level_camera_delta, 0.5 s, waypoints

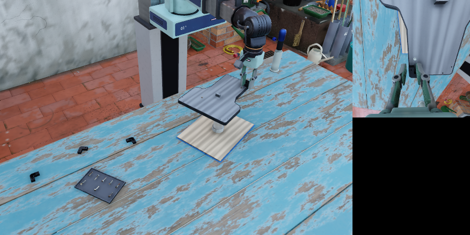R 274 670 995, 0 100 -1, -78 1 63, 23. Base. Camera 878, 0 65 76, 100 0 0

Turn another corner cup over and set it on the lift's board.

R501475501500500500501
